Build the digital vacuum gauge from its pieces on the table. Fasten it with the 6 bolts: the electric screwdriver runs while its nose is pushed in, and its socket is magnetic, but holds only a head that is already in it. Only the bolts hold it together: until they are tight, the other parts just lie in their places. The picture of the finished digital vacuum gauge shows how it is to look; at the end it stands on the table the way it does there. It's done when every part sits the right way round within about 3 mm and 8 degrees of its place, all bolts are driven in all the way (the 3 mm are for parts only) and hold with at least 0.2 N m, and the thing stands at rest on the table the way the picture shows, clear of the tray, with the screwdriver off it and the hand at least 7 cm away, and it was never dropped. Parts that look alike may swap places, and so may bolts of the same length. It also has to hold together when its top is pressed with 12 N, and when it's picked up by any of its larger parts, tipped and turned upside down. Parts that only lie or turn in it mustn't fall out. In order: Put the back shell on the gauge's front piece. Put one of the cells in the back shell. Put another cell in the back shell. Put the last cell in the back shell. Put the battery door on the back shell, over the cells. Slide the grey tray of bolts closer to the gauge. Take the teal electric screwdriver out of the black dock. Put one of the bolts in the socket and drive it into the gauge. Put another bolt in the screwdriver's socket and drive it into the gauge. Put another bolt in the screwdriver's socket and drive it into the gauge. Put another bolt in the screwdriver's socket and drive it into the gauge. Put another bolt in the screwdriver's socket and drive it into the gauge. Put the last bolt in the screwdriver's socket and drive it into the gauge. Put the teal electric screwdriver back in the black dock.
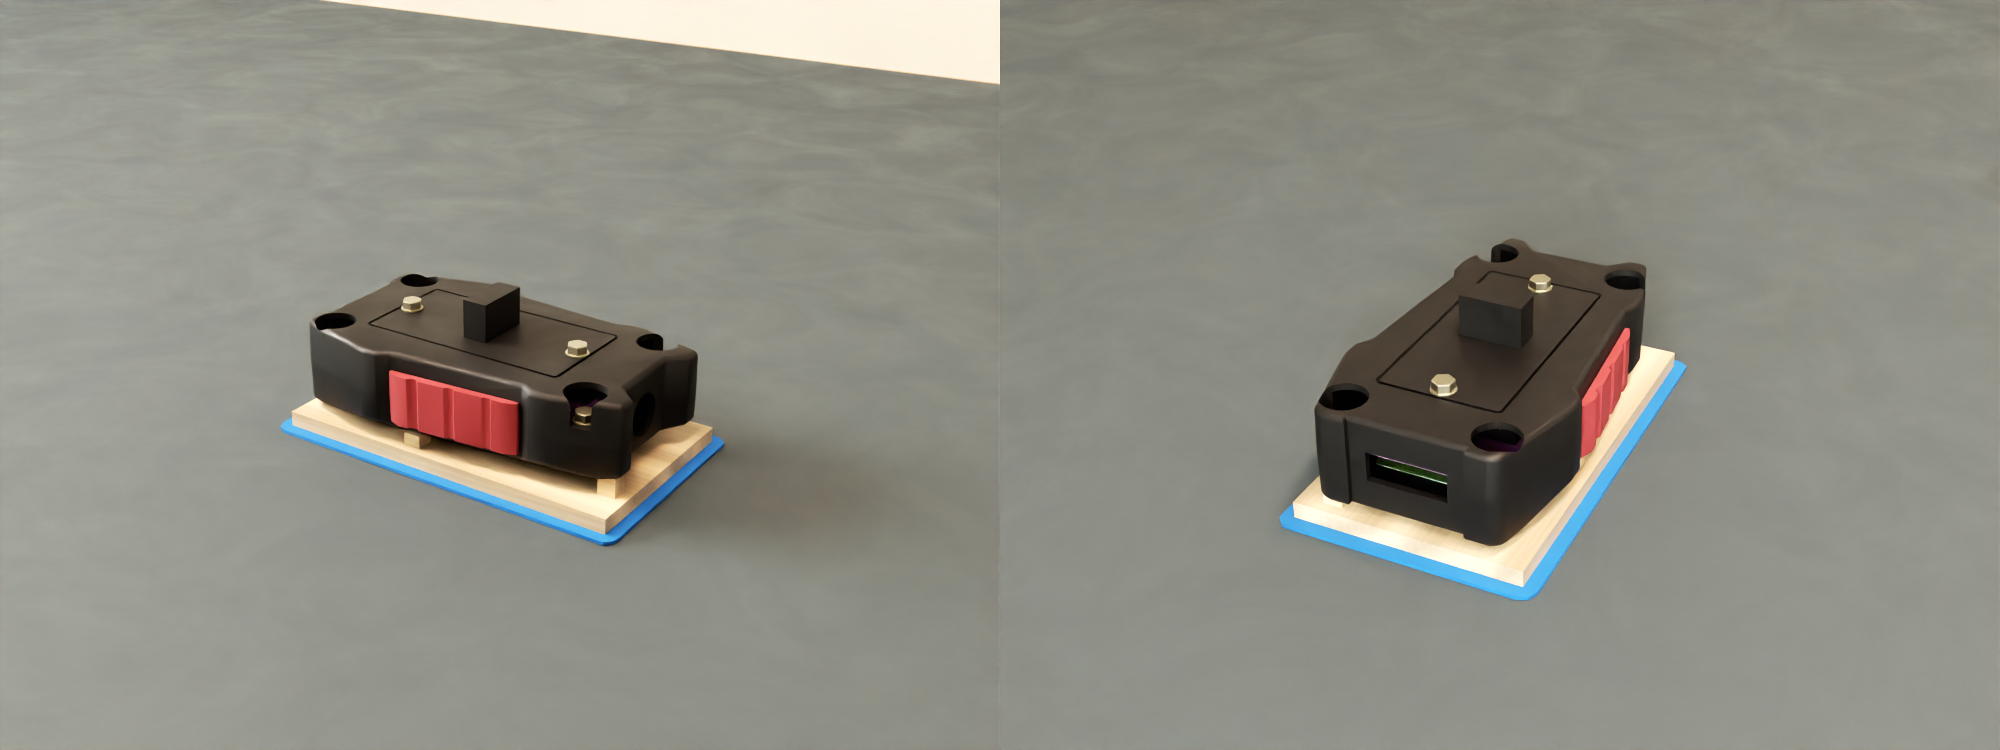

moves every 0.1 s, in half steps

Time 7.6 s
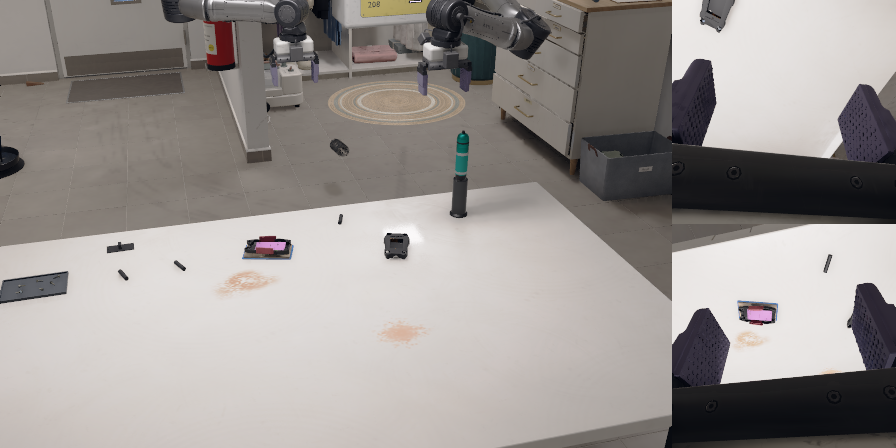C527 R467645737500600501597500524094e391597768 L559640696500600501597500523094e616619748

hold
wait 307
R500500500500500500476 L506498504
L524496516e534492507
L543492529500498500500e563478514
L564488542e588462523
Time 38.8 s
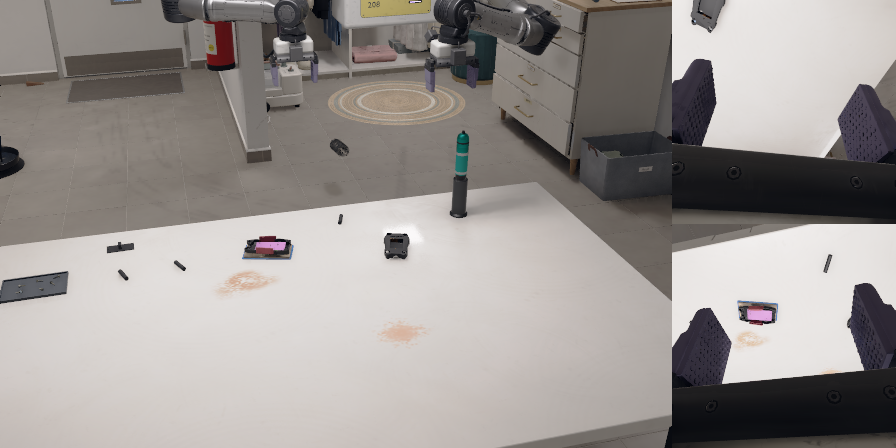C527 R467645737500600501597500524087e391597768 L565639701500600501597500524094e623617749

L573486553500496500500e603450531
L579488557e607440541
L582488558503496501500e600440548
L584486557503494501500
L584486557
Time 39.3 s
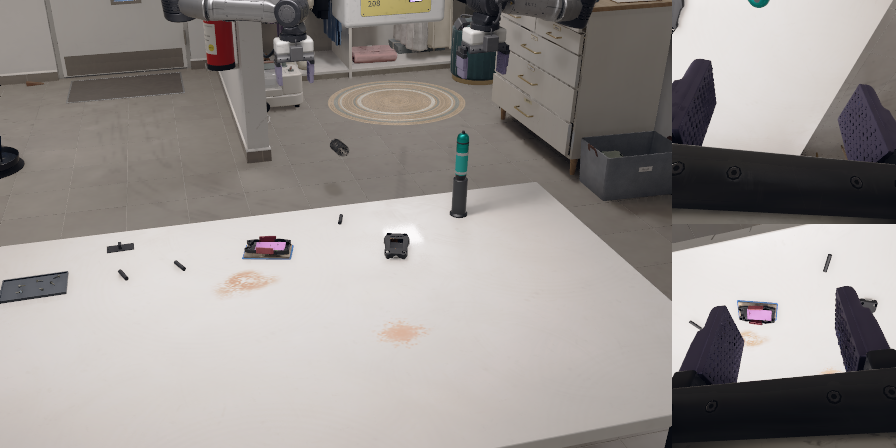C527 R467645737500600500597500524070e391597768 L586635716500600501596500528094e649604761

L585484555500496500500
L587484554500494500500
L585486555502494499500e568484575
L581488556502494499500
L583488555
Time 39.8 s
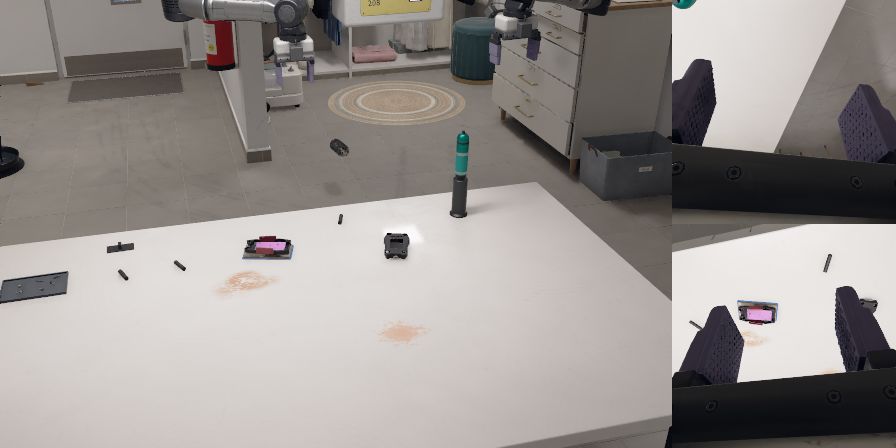C527 R466645737500600500597500524070e391596768 L608631731500600500595500532094e667601781

L585488559502496499500
L586484558502494499500
L586482556
L581486556500496500500
L573490551
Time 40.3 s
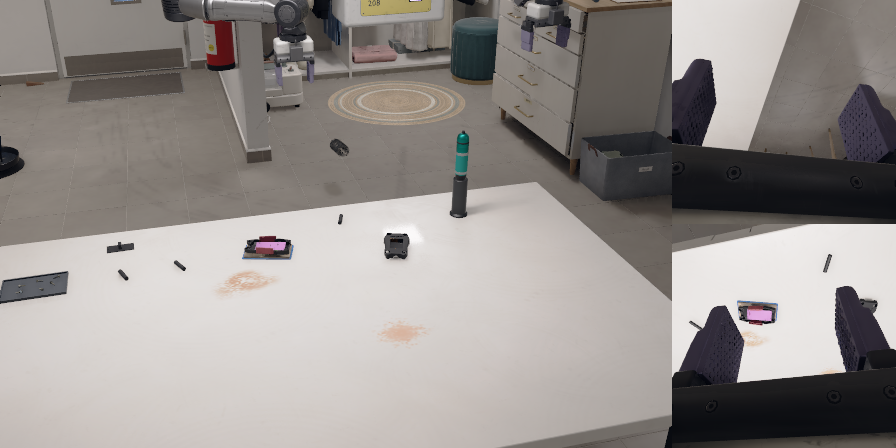C527 R467645737500600501597500524070e391596768 L631627746500600501593500536094e680597806

L556490539
L539492524500498500500
L518496512
hold
hold
hold
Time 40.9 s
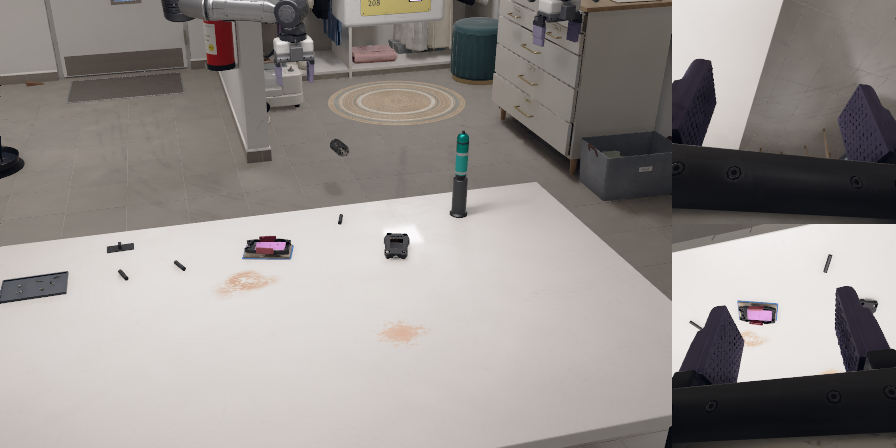C527 R466645737500600501597500524070e391596768 L638626751500600501593500537094e683594817

hold
hold
B501500500
B508500496
B522500490
B537500483
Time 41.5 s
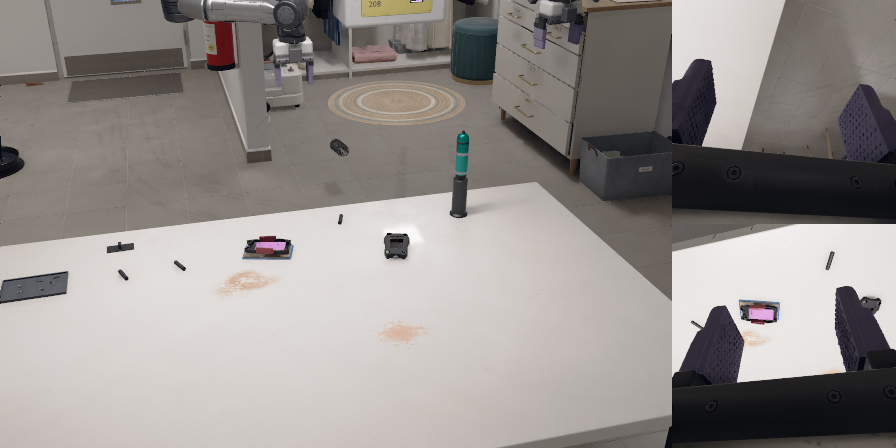C527 R466646734500600501598500522070e391596766 L637626744500600501594500535094e684594812

B549501478
B557502475
B559502475
B555503476
B547504479
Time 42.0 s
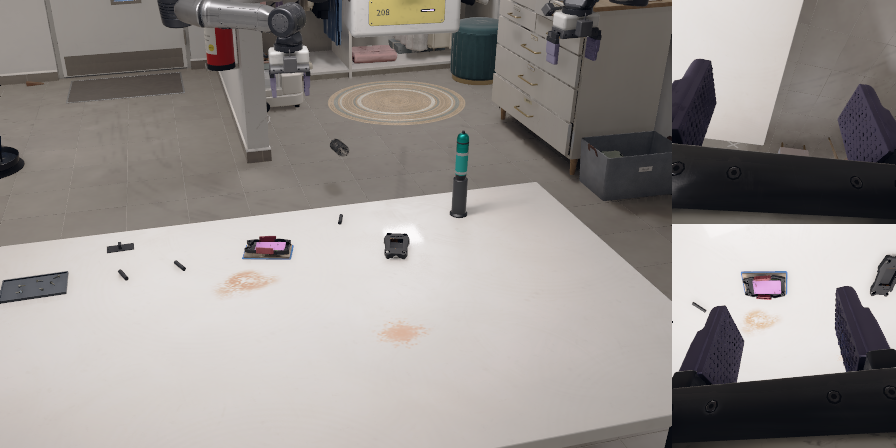C527 R465645710500600500599500513070e393596750 L637626705500600500596500526094e688594770

L502500504 B535504484
B520503491
hold
hold
hold
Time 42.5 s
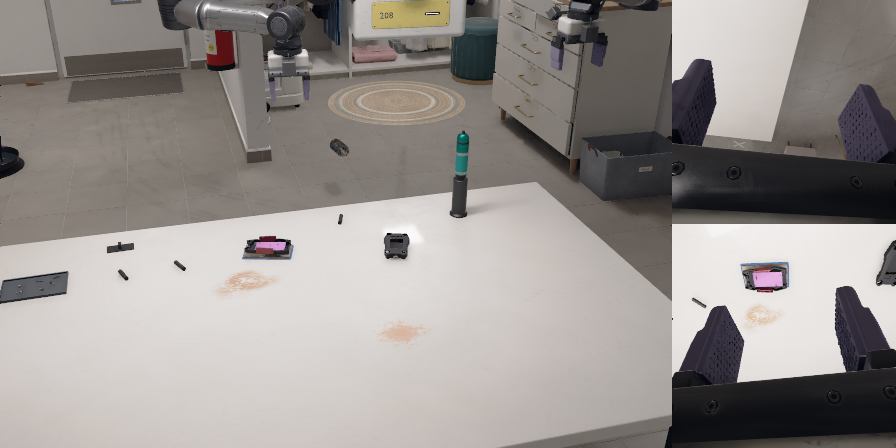C527 R465645705500600501599500511070e394596745 L636626697500600501597500524094e690594756

hold
hold
hold
hold
hold
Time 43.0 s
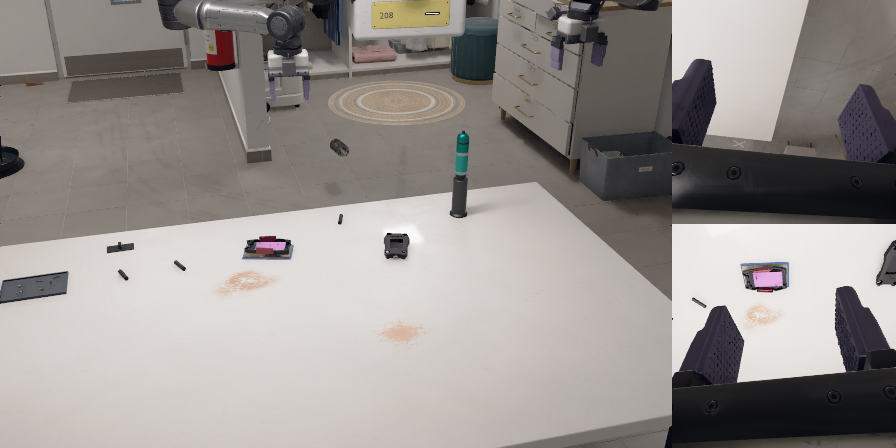C527 R465645705500600501599500511070e394596745 L637626696500600501597500524094e690594756

hold
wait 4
R502500499
R509502500502500495500
R518502501504502489500
R529502502505502482500
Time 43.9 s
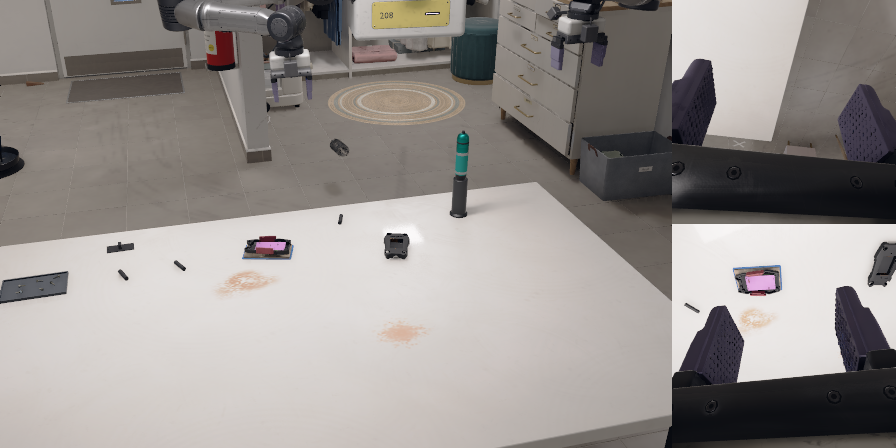C527 R468646705505600503599495510070e394597745 L637626696500600501597500524094e690594756

R543502503509504476500
R555500502513506470500
R566496502515506465500e507512482
R572490501517508458500
R581484500519512454500e510514478
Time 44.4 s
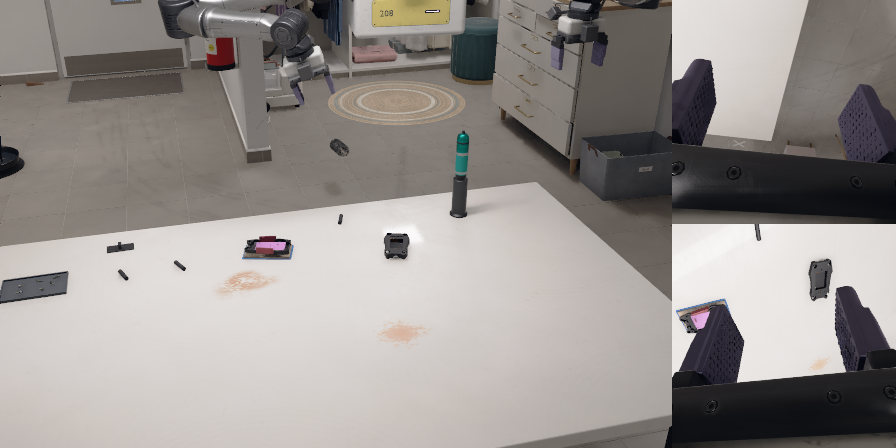C527 R484644706536592515593463501070e396600740 L637626696500600501597500524094e690593756

R590476496524516450500
R594462490526520445500e513520470
R595450483529526442500
R593440473534530442500e518520466
R592432460538532442500e523518462
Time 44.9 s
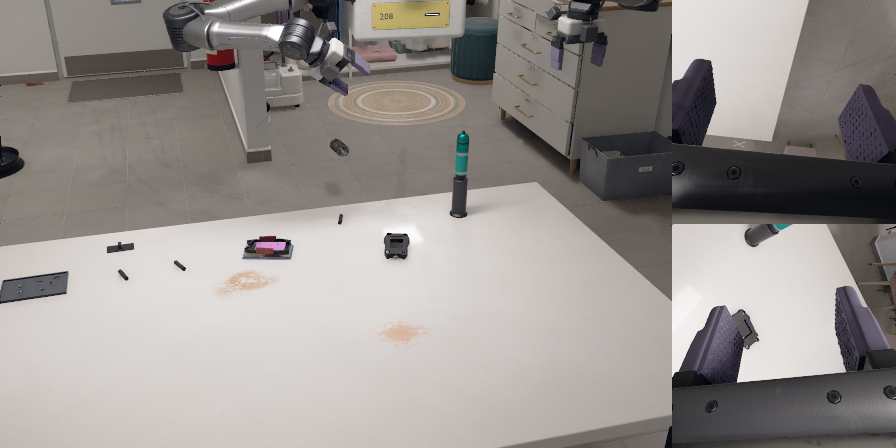C527 R509632702579557522561428467070e401607732 L637626696500600501597500524094e690595756

R585428445542538442500e524518461
R577426432547544442500e527520462
R566430417552548445500e531522460
R555438402555550450500e532520458
R545452389560552457500e535520456
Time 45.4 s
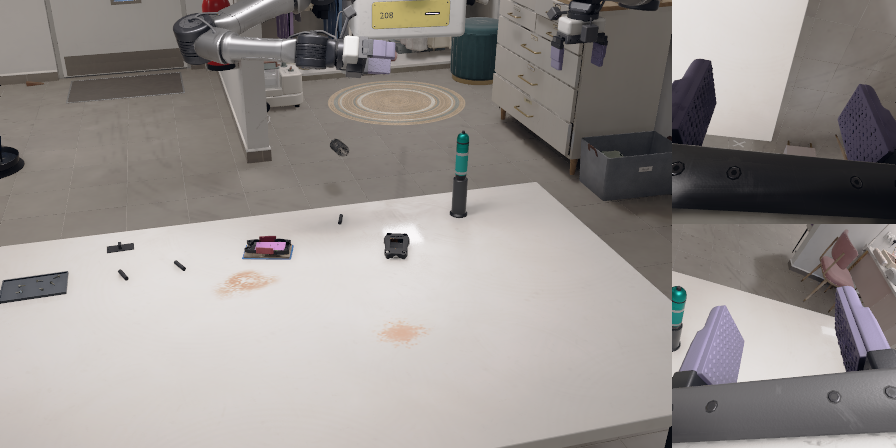C527 R528614680600507498503439421070e409612721 L637626696500600501597500524094e690594756

R536470382564554461500e537518455
R525492378567556469500
R519518378570558476500
R513538385572556484500e543510457
R510560398573554492500
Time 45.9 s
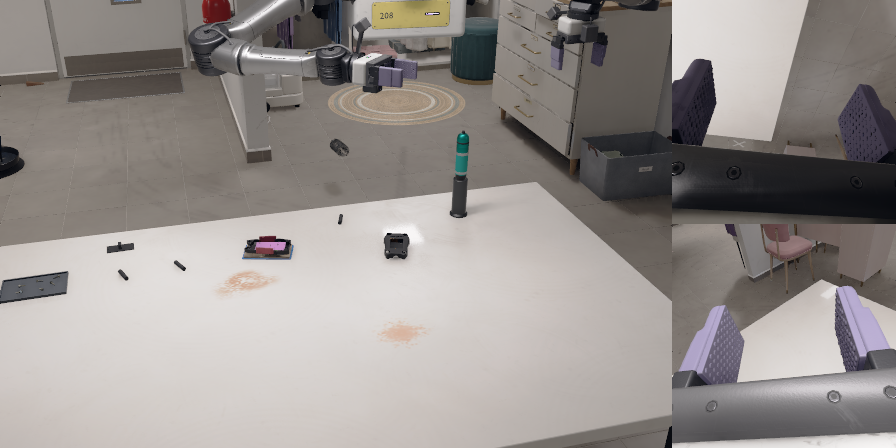C527 R534617649587502450450500413070e419615709 L637626696500600501597500524094e690594756

R506578414574552498500e545506458
R502592436572550506500e547508462
R501600458573544512500e545504463
R499600477571540517500
R497600497569536522500e546496465
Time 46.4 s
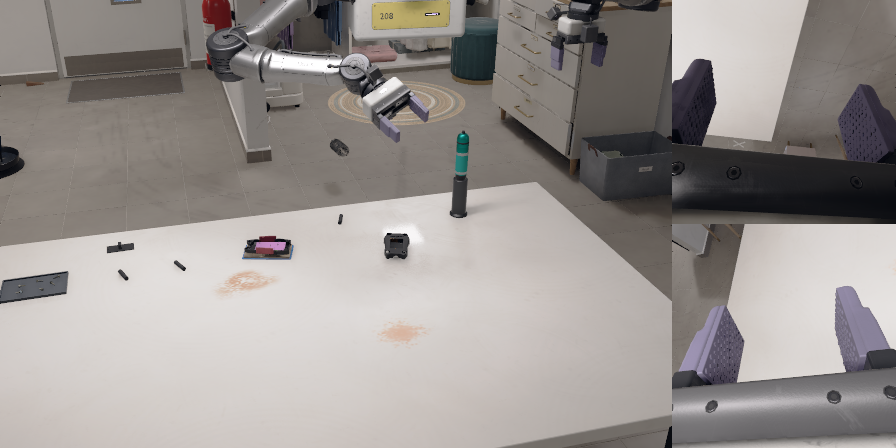C527 R534642636559549436419539456070e431616699 L637626696500600501597500524094e690594756

R496592515565532524500
R495584528561528526500
R493572538557524530500
R491558545552518530500
R490544548547514528500
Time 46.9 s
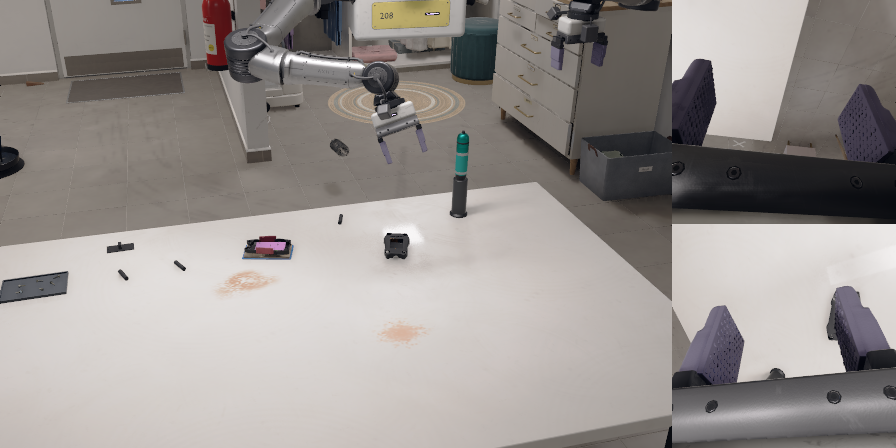C527 R533662645529588463404529495070e443615692 L637626696500600501597500524094e690594756

R488536549544512527500
R492526547539510524500
R492516543534506522500
R492510536528504520500
R491508530523504518500
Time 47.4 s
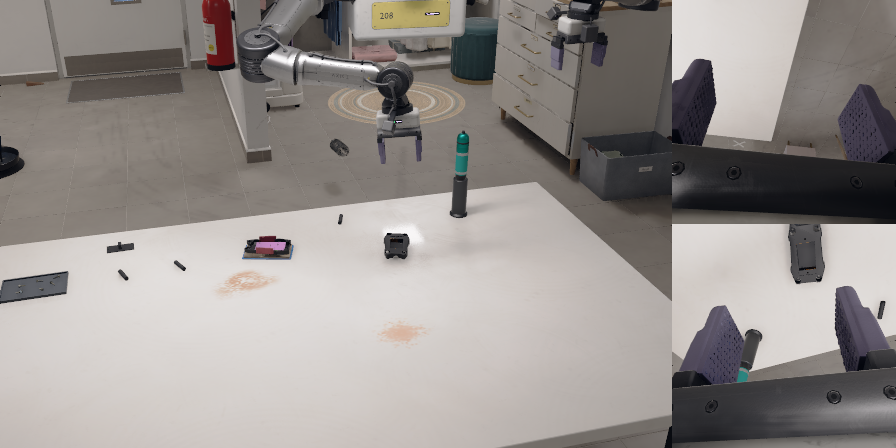C527 R530667656507599492401507508070e450613688 L637626696500600501597500524094e690594756

R493504525517502514500
R496500517512500508500
R498500510507500506500
hold
hold
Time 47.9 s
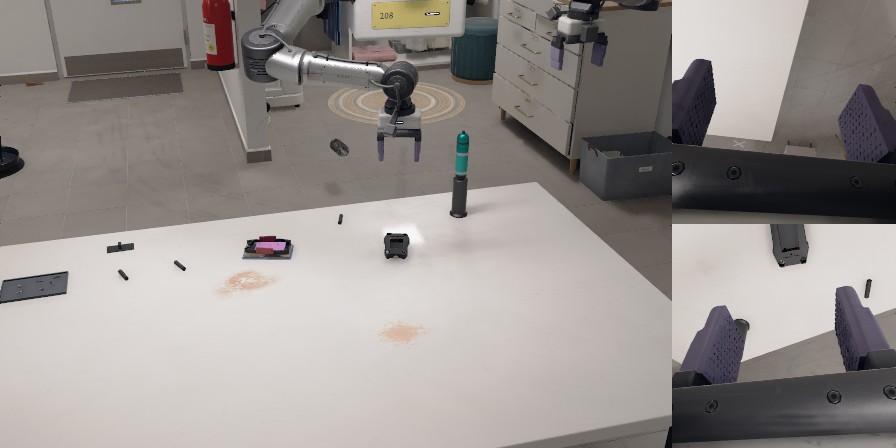C527 R529668660500600500400500509070e453613687 L637626696500600501597500524094e690594756

hold
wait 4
R500502500 L500502500
R500510500 L500510500
R500522500 L500522500e500522500
R501534502 L500534500e500538500
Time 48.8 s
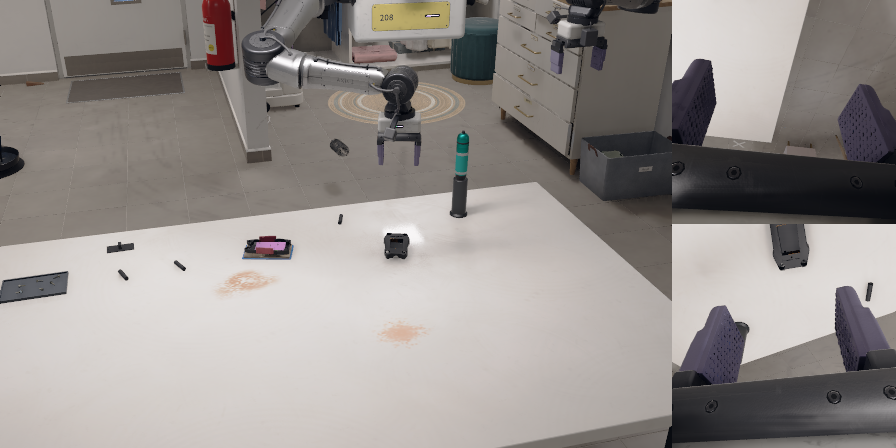C527 R529671659500600500400500509070e453615687 L637629696500600501597500524094e690596756

R501544502e499542498 L498544501e500548500
R500550500e499548498 L500550500e500552500
R500560500e499560498 L500560500e500562500
R500566500e498568496 L500566500e500566500
R500570500e498572496 L500570500e502570499
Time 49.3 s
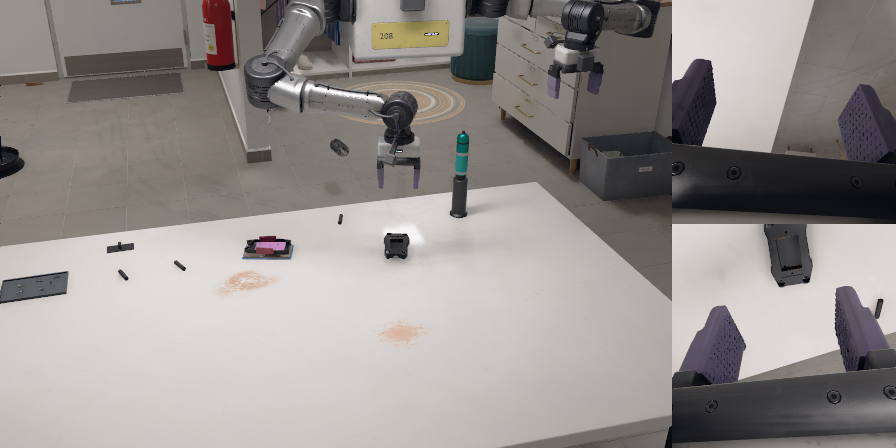C527 R529687660500600500400500509070e453629687 L637645696500600501597500524094e690611756

R500572500e497574493 L500572500e502572499
R500572500e495576489 L500572500e503574497
R500570500e494576487 L500570500e505572496
R500566500e493574483 L500566500e507568495
R500560500e491570480 L500560500e508562494
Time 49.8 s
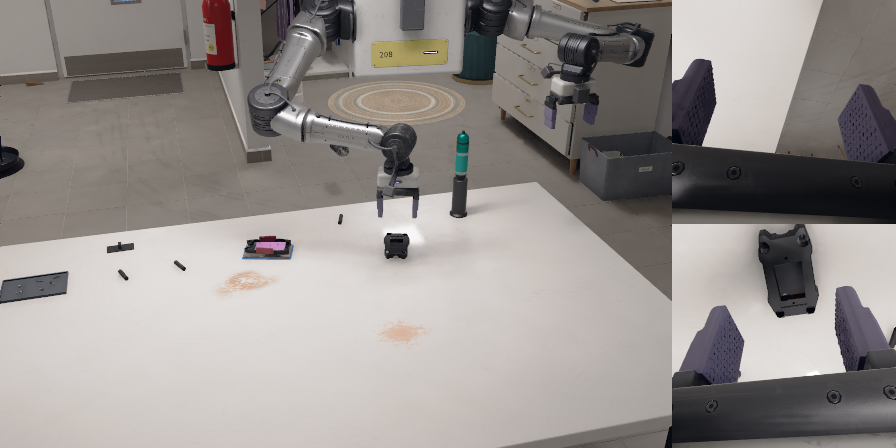C527 R529706660500600500400500509070e454647689 L637664696500600501597500524094e689630757

R502552499e490562478 L500552500e508554494
R502544499e490554476 L500542500e510546493
R500534500e490544476 L500532500e509536492
R500520500e488532477 L500522500e510524493
R500508500e490520478 L500510500e508512494
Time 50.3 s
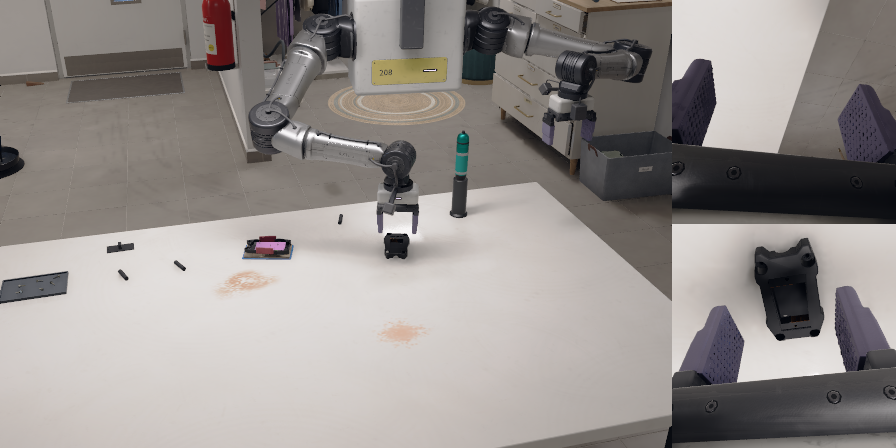C527 R529715660500600499400500509070e454658689 L636673696500600501597500524094e689641757

R500502500e492510482
Le506500498
Re497502493 L500500500
hold
hold
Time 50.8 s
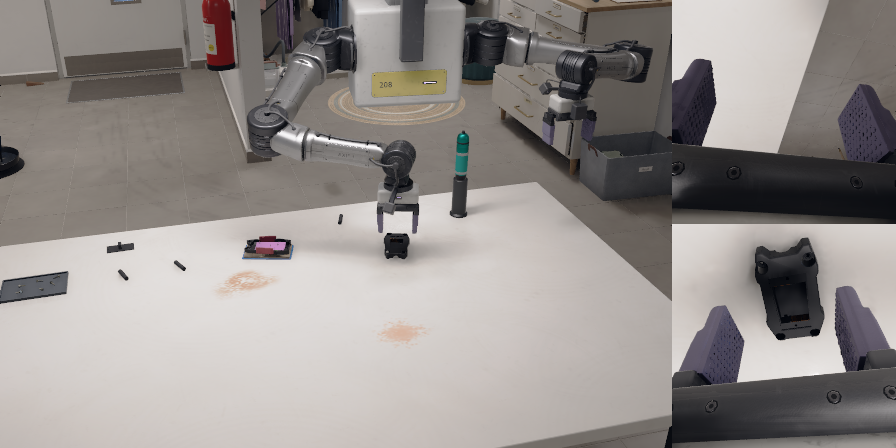C527 R529714660500600499400500509070e453659686 L637673696500600501597500524094e690641756

hold
hold
hold
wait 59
R501502502500500500460
R501506506500500500460
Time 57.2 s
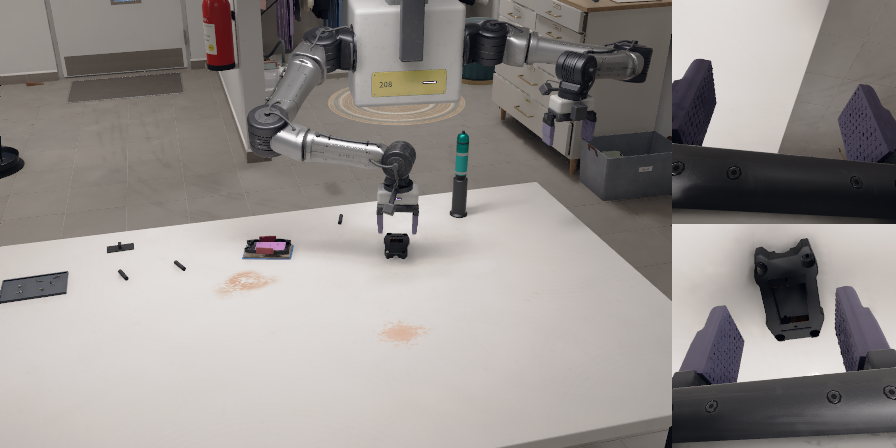C527 R529715660500600499400500509070e453660686 L637673696500600501597500524094e690641756

R500510511500500500460
R498512516
R499516518
R500518520502502499460
R502520521502502499460
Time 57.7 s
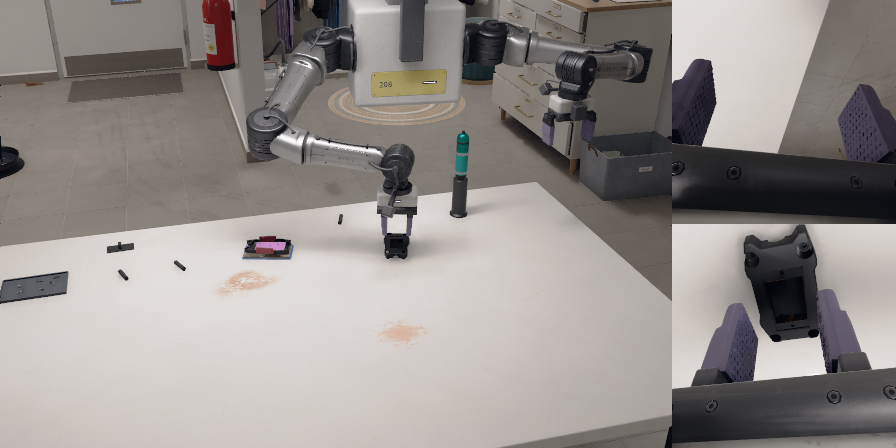C527 R529719664500600500400500509042e452662688 L637673696500600501597500524094e690641756

R502524519500500500464
R503524516
R501522513
R501518508
R500514504
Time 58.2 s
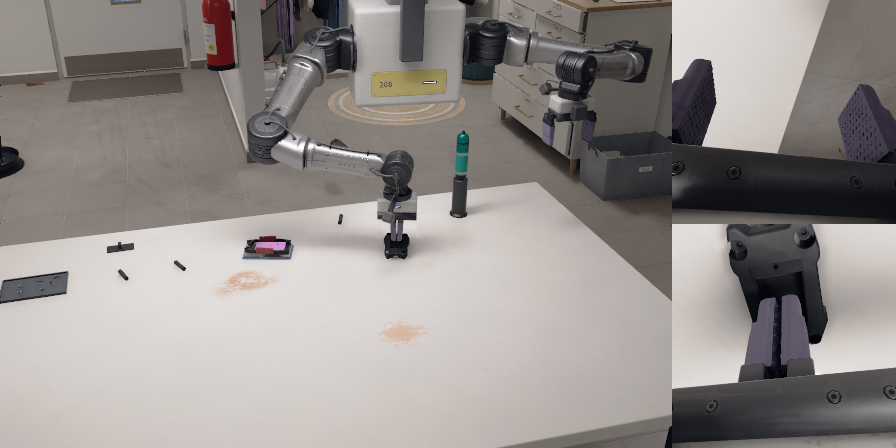C527 R529724668500600500400500509002e452665689 L637673696500600501597500524094e690641756

R500510500
hold
hold
R500500500
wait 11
R500502500
R500512500
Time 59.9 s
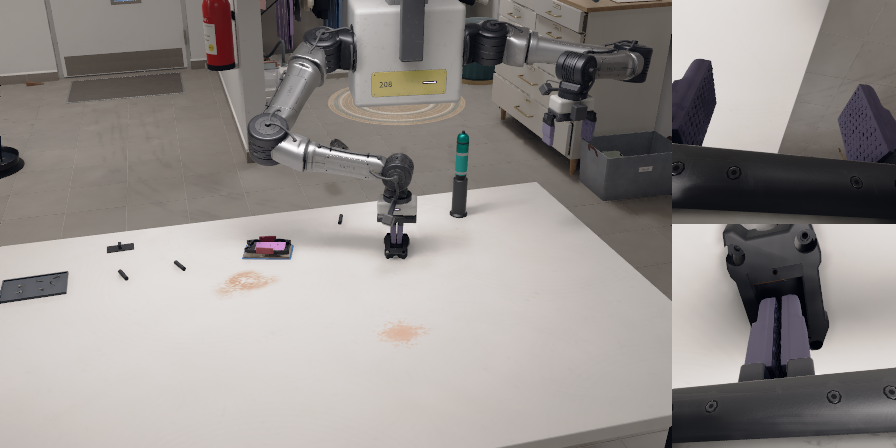C527 R529726668500600500400500509002e452666689 L637673696500600501597500524094e690641756

R499522503
R499522503
R498518501
R499512498499500498500
R500508500
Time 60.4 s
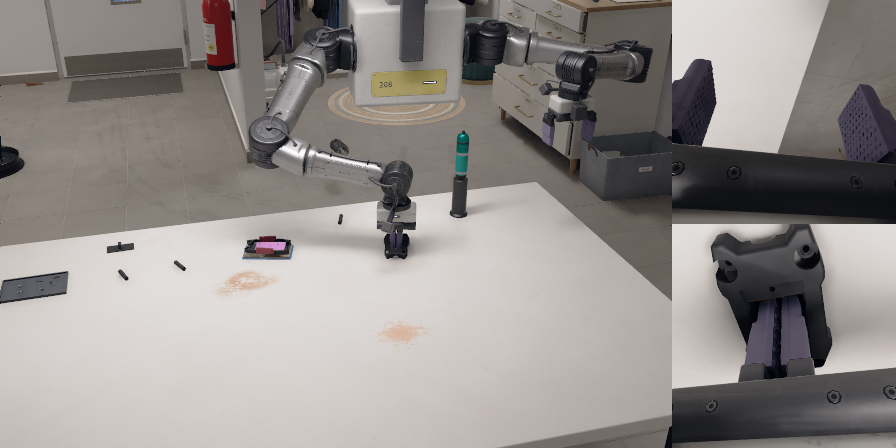C527 R529731668501600500400501509002e452668690 L637673696500600501597500524094e690641756

R498502501
R498502501
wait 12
R498502501500500500523
hold
hold
hold
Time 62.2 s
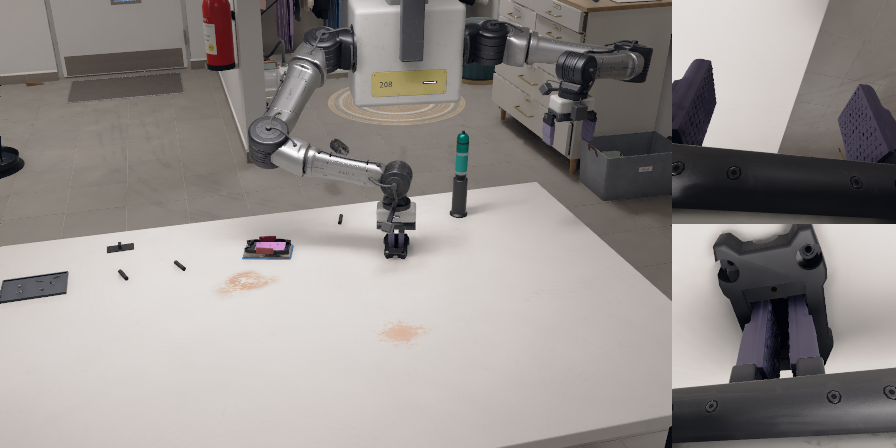C527 R529731668501600500400501509012e452669690 L637673696500600501597500524094e690641756

hold
hold
hold
hold
hold
hold
hold
hold
hold
hold
hold
hold
hold
hold
hold
hold
hold
hold
hold
hold
R498502501
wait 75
R493488499501502502500
R485468496501504502500
R463456486500516500500
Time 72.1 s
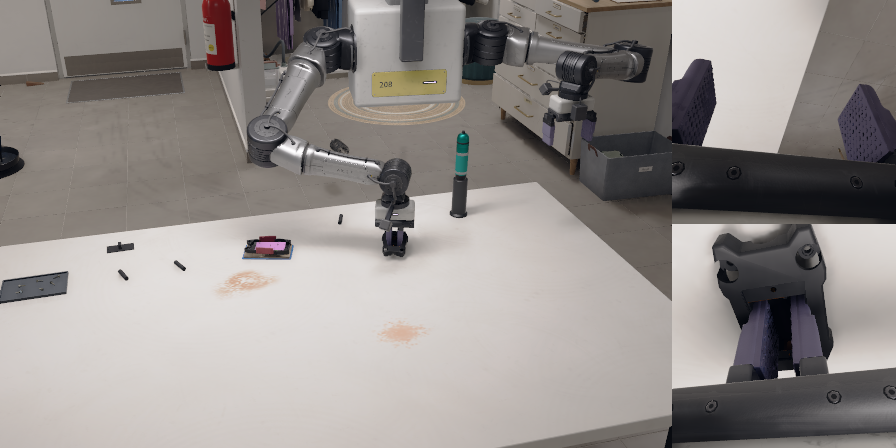C527 R528728668501600500401501511014e450667690 L637673696500600501597500524094e690641756

R433462477500532500500
R416476473500544500500
R416488473500548500500
R423492474500548500500
R429492477500548500500e454484524
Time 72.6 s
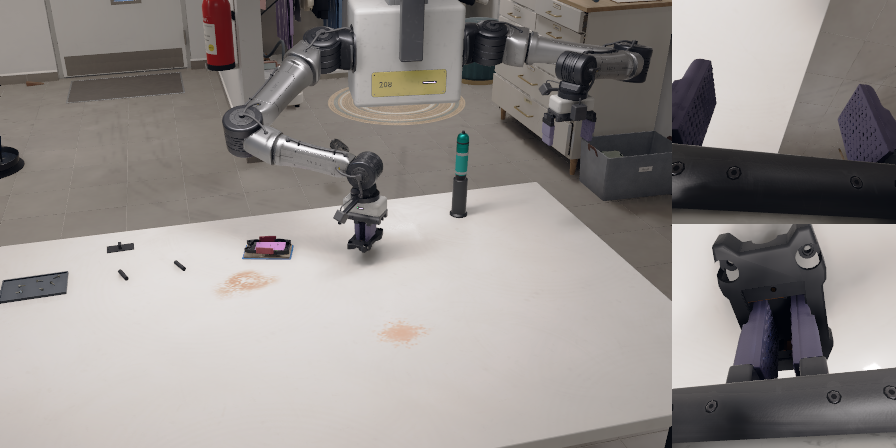C527 R508722661501600499412501547014e435663696 L637673696500600501597500524094e690641756

R431492478500550500500
R432492479500550500500
R433494481500548500500
R433496481501548502500
R433494477501548502500
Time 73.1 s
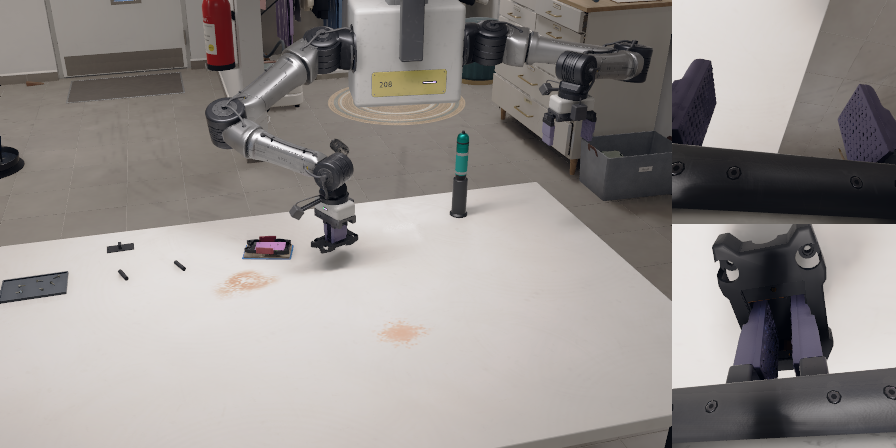C527 R490720655500600499441501581014e425660703 L637673696500600501597500524094e690641756

R432490475500548500500
R429490477500548500500
R425492478500548500500
R419494479500548500500
R412490477500548500500
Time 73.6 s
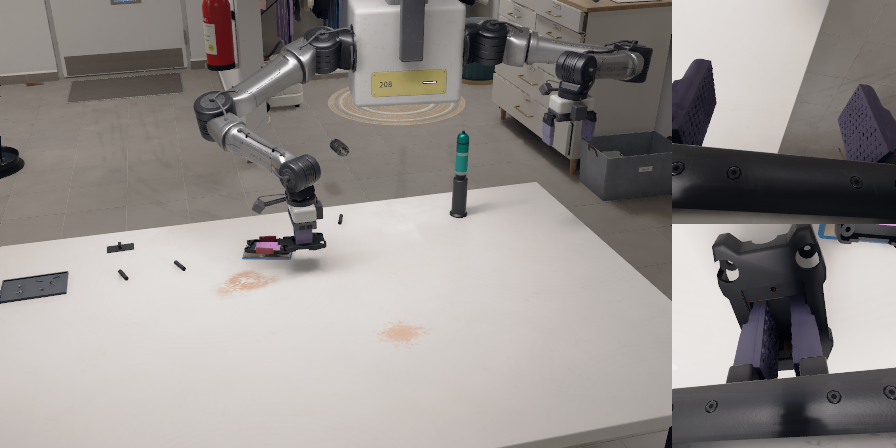C527 R470718649500600500483500598014e417657709 L637673696500600501597500524094e690641756

R419490479500540500500e476482521
R439492481498528501500
R466496487498516501500
hold
R497500499
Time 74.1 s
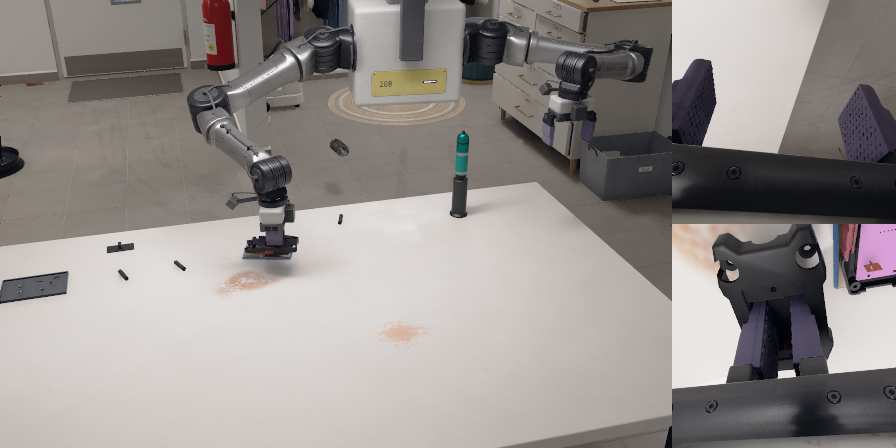C527 R457716645500600499506501600014e413655713 L637673696500600501597500524094e690641756

hold
hold
hold
hold
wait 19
R498500505
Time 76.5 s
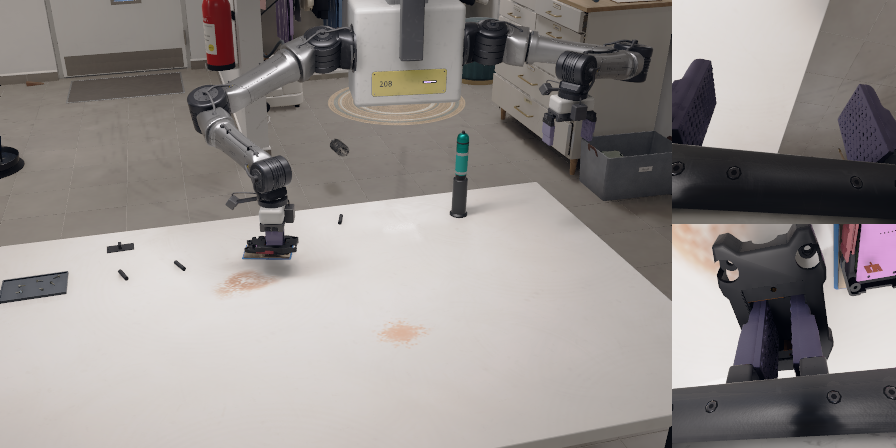C527 R457716645500600499506501600014e413655713 L637673696500600501597500524094e690641756

R491504526
R485508546501498497500
R484512557500498496500
R484512559500498496500
R484512557502498495500
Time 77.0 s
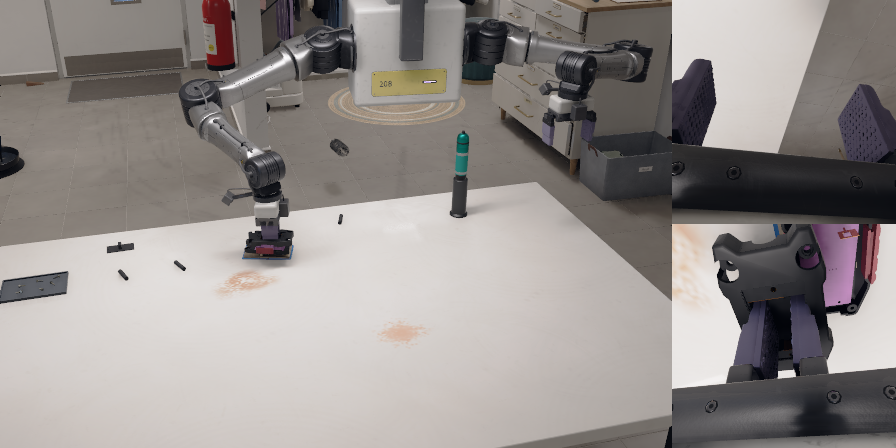C527 R453718658503600499504501600014e407654722 L637673696500600501597500524094e690641756

R481510552
R486512537501500497500
R492516521
R498514510
R501510502
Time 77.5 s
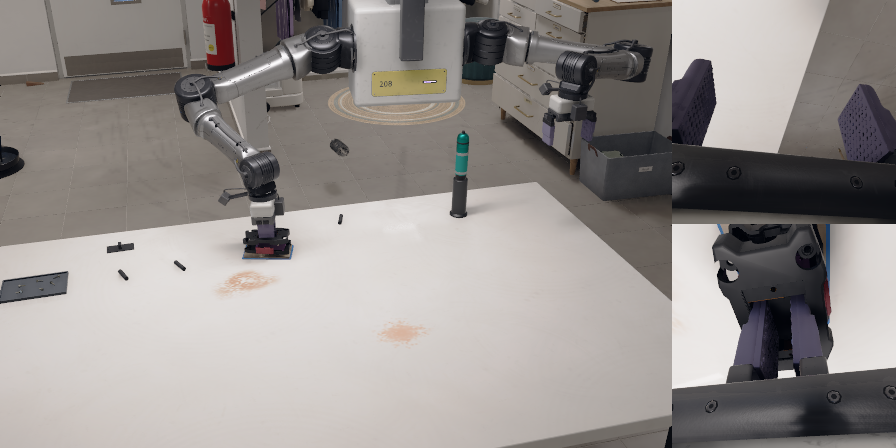C527 R450722665505600500504500600014e402652728 L637673696500600501597500524094e690641756

R500508500
R498508501
hold
R500502500
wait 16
R499502503
R500504504
